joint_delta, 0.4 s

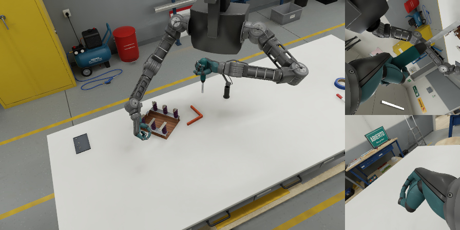R joints 37 26 -26 60 79 -47 18, 696 -191 166, 0 82 -58, 98 -10 -14, 0, tips 18 39 106, 20 50 107, 7 43 70, -10 41 62. L joints 55 54 -53 125 -47 31 37, 448 -7 508, 63 -78 -2, 78 63 2, 0, tips 36 -63 103, 20 -35 71, 5 -34 70, -9 -32 63. Torso joints 427. Base. Camera 1503 397 1340, -62 -33 -71, -39 92 -8

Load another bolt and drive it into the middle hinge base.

R501500500500499501501500t500501499i500499499m500500500r500500500 L505499498499498501505500t499498499i501491486m500489487r499490491 B492493644
